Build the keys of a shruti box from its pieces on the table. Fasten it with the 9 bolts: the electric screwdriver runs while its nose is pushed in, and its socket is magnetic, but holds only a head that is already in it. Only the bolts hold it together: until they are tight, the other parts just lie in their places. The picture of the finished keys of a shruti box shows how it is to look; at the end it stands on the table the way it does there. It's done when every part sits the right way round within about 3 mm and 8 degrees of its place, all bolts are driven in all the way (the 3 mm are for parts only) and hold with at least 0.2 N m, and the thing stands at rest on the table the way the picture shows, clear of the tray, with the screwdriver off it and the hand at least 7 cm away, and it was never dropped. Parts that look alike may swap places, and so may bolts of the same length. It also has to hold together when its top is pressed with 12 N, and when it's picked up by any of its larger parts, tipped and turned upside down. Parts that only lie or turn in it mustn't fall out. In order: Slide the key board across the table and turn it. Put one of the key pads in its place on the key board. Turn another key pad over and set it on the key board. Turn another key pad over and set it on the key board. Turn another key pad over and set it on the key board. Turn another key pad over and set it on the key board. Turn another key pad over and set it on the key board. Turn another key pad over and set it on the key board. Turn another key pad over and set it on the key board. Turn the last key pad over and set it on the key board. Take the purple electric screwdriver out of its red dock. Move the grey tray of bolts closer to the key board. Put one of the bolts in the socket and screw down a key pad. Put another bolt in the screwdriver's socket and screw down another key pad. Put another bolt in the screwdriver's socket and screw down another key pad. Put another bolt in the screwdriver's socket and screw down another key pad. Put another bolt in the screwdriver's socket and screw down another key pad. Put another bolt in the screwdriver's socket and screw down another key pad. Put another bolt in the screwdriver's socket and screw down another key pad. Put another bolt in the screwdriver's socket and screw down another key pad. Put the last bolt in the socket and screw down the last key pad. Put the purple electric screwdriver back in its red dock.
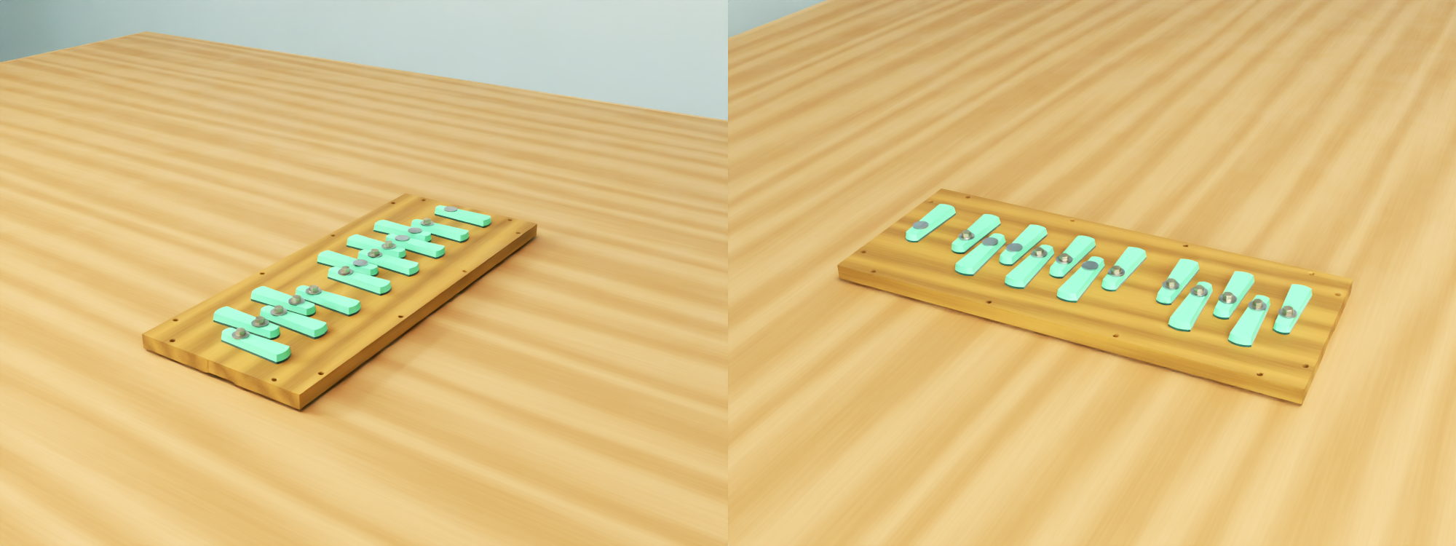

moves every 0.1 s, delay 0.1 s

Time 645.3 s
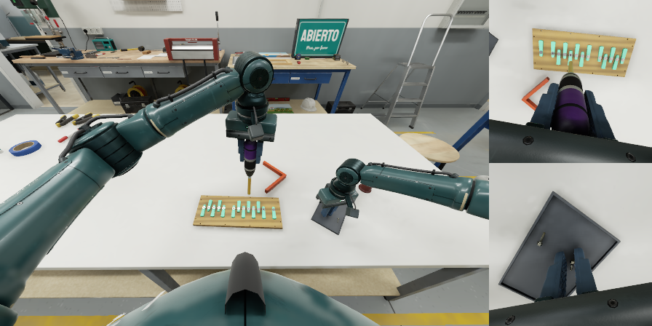C542 R579644333500600500402500481011e622560279 L508581337500600502402500518033e441552311 E500542

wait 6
R500498500
R500494500 L500500500
R500489501500502500500 L500500500500500499500e497496500
R500483502500504500503
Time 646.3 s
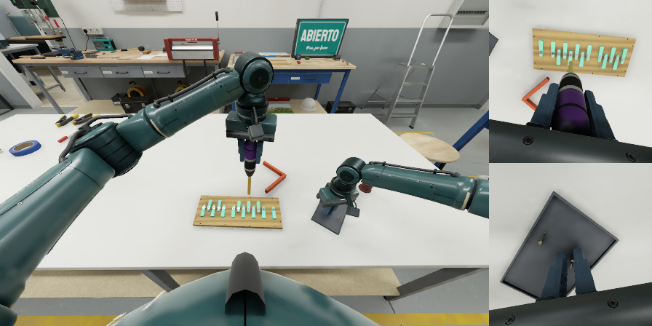C542 R579642334500600500402500483011e622560279 L508582337500600502402500518033e441552311 E500542

R500481505500509500500
R500484508500517500497
R499490510500520500500
R499497509500518500500
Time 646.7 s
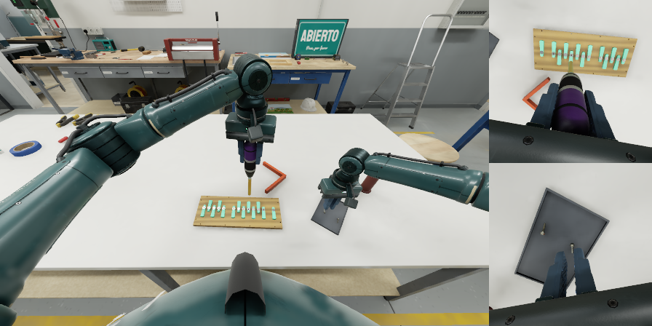C542 R578636337500600500400500505011e622558280 L508582337501600502402500518033e440552311 E500542

R501503506500512500500
R501506503500506500500
R500505501
R500502500500500500503
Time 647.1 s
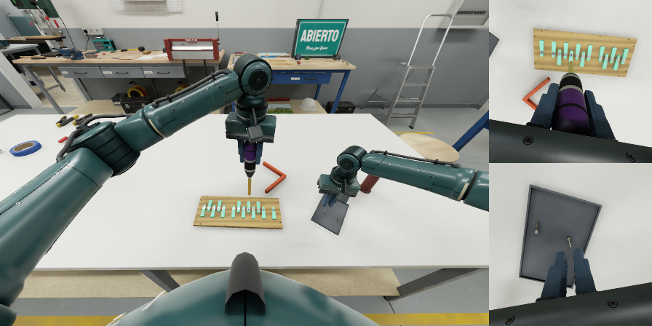C542 R579637339500600500401500516011e621559281 L508582337501600502402500518033e440552311 E500542

hold
R500500499500500500497
hold
hold
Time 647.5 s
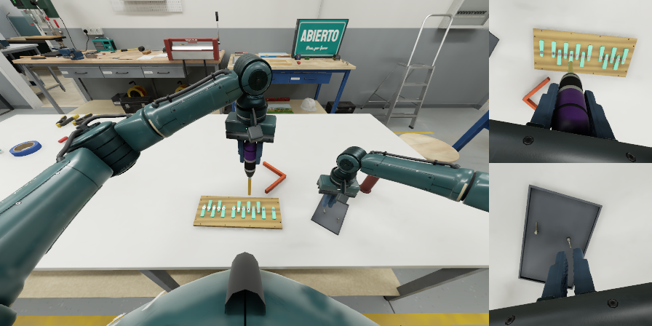C542 R579637338500600500401500516009e621559281 L508582337501600502402500518033e440552311 E500542

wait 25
R500503500
R500506501
R499511501
R499514500
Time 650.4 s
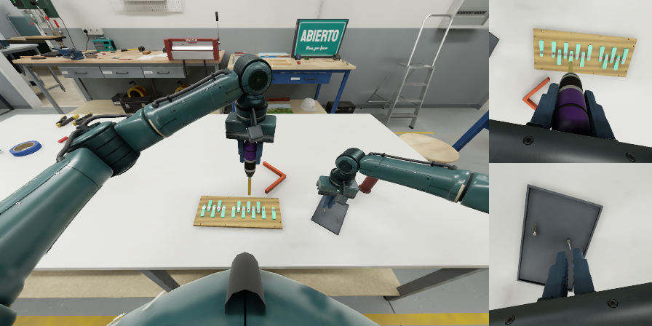C542 R578640339500600500401500516009e620560281 L508582337501600502402500518033e440552311 E500542

R500513500
R500510500
R500506500
R500503499
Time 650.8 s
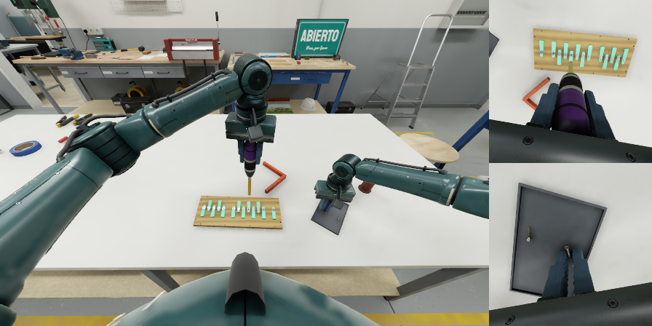C542 R578645339500600500401500516009e619562282 L508582337501600502402500518033e440552311 E500542

R500502499
hold
hold
R500500500500500500491
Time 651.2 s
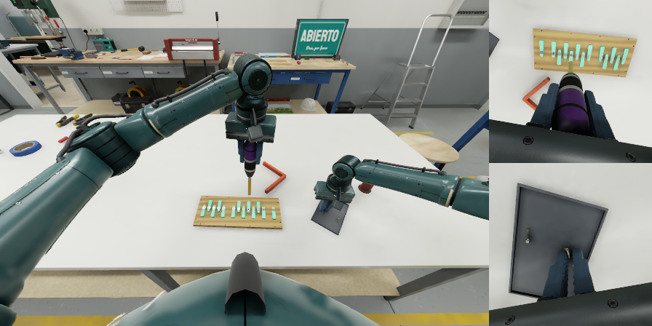C542 R578645338500600500401500516009e619563282 L508582337501600502402500518033e440552311 E500542

hold
hold
hold
hold
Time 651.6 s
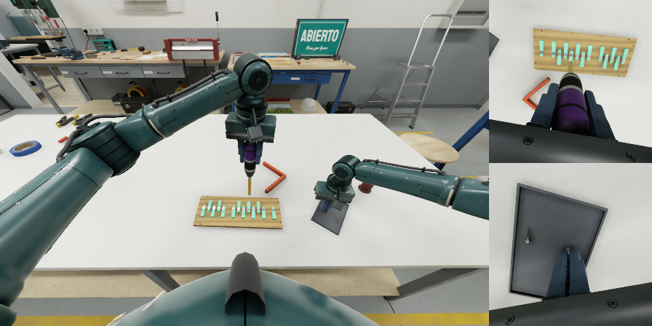C542 R578645338500600500401500516002e619563282 L508582337501600502402500518033e440552311 E500542

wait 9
R500496500
R500491500 Le498495500
R497486500500502503500
R492483500501505506500 L499499499
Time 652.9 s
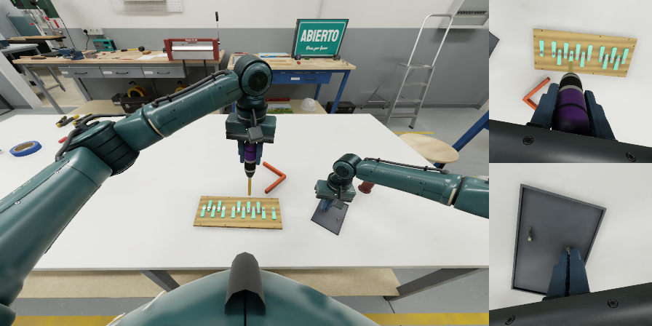C542 R578642338499600500402499517002e620562281 L508583337501600502402500518033e440552311 E500542

R483486500501511511500
R476491500501517516500 L500499500
R471494499500520520500
R469495499498520522500
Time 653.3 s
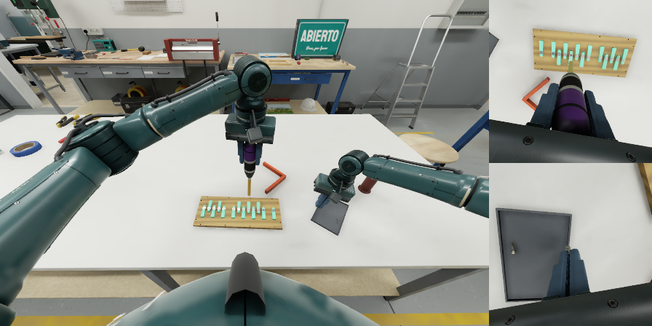C542 R568638338477597504411477539002e622562277 L508583337501600502402500518033e440552311 E500542

R467495499497520523500
R467496499495520523500
R469496498493519523500
R469495498492518523500e501510494
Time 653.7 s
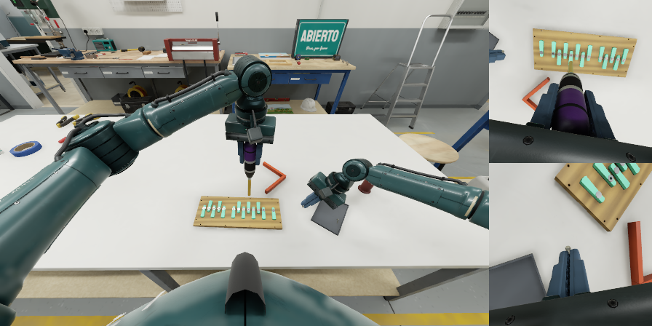C542 R554636338446584508439455566002e623567274 L508583337501600502402500518033e440552311 E500542

R469494499491517524500
R469494499490516524500
R470493499488514524500
R471493498487513524500
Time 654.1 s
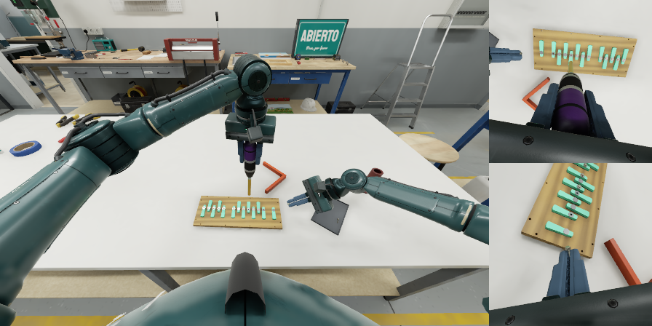C542 R538632337420558513480453586002e622573271 L508582337501600502402500518033e440551311 E500542

R471493498486512524500
R471493499485511524500
R470492498484509525500
R470491498484507525500e479537490
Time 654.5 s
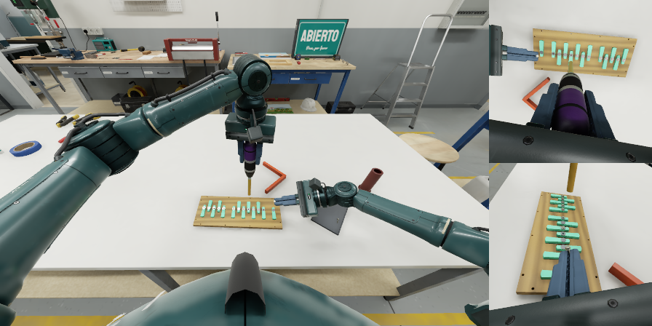C542 R527629337407533516506470595002e617585269 L508582337501600502402500518033e440551311 E500542

R471491497484505524500e473542487
R473493497485503523500e470540486
R475495499488502518500e470532490
R477497501492501511500
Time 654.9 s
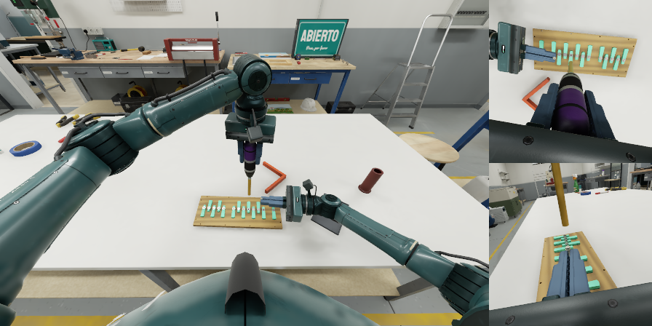C542 R515626336402504517517496598002e604601264 L508582337501600502402500518033e440551311 E500542

R482498502496501505500e482514499
R488500502
R494500500
hold
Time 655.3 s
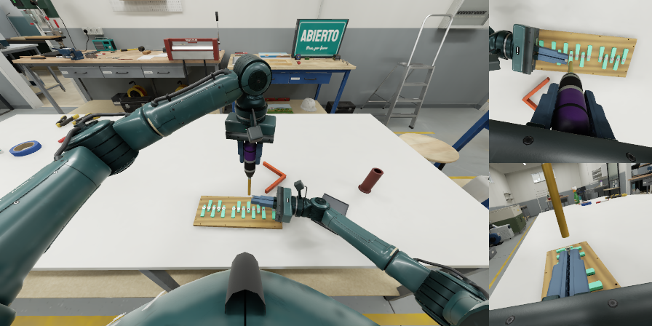C542 R509625336402500518518500598002e599605264 L508582337501600502402500518033e440551311 E500542

R500500500
hold
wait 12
R498498500500499501500
R496497501
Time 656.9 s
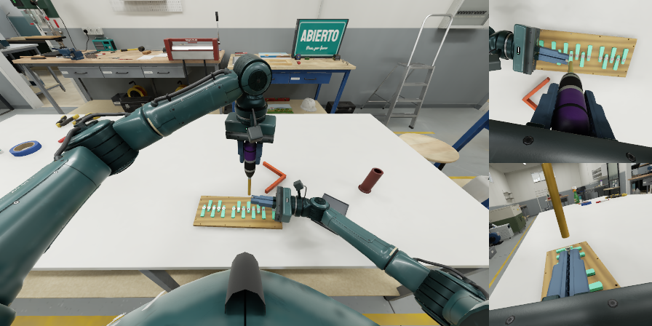C542 R509625337401500517517500599002e599605264 L508582337501600502402500518033e440551311 E500542

R496497501
R497497501
R497497501
R498497500
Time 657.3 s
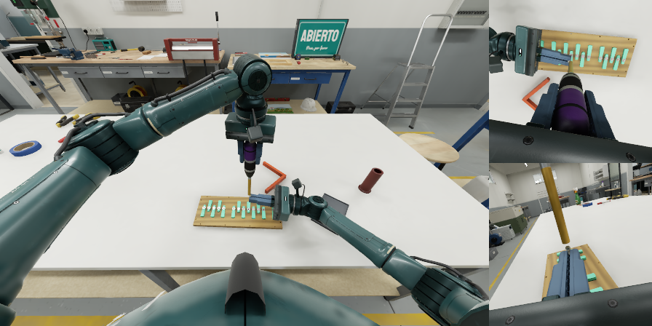C542 R507624337401500517517500599002e598605265 L508582337501600502402500518033e440551311 E500542

R499496499
R500497499
R499498500501500500500
R498499501 L500499500500500501500
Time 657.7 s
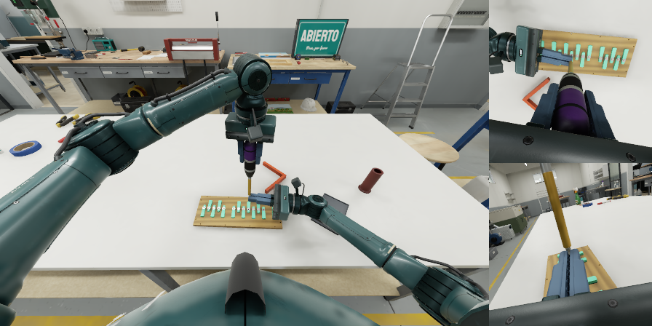C542 R507623337401500517517500599002e599605265 L508582337501600502402501518033e440551311 E500542

R497499501
R498499500499500498500
R500499500498500491500
R502499500498500488500
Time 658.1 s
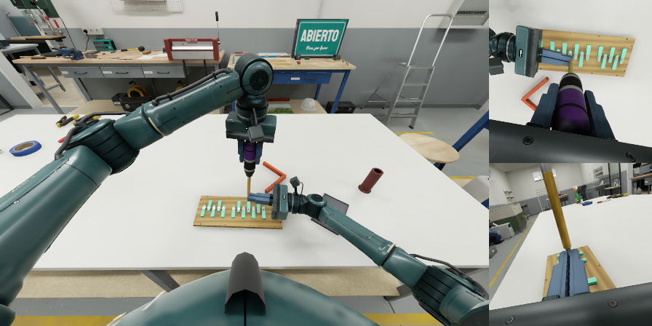C542 R506623337402506517517500599002e601603267 L507582337499600502402499518033e441551311 E500542

R503499500499500492500
R502499499499500496500 L500500499500508499500e496492500
Re502498500 L501500499500527500500e491475500
L501500500500543500500e492468500
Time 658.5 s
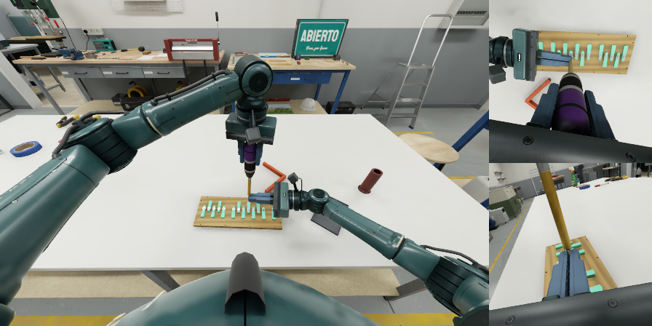C542 R507623337403515517517500599002e604599268 L508583336500600503407499536033e439546311 E500542

Re501502500 L501501500500548501500
R500498500 L501500500501549500500e499494499
Re502503500 L500502499500549500500
L500498500501534500500
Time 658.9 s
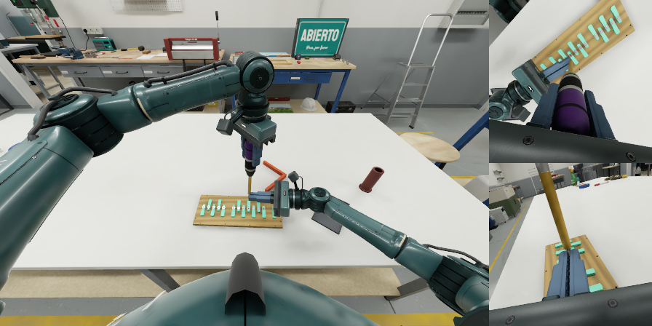C542 R507622337403515517517500599001e605600268 L508581336501600502462498592033e437541311 E500542

L500499499501495500500
L500502501500463500500
L500500502500452500500
L499499501500459499500
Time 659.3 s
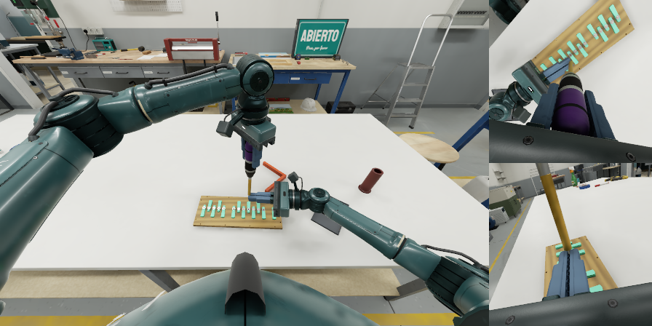C542 R507623337403515517517500599001e604599268 L508582336500600502427499569033e438541311 E500542

L499499501501478499500
hold
L500500501500499500500
L500500500
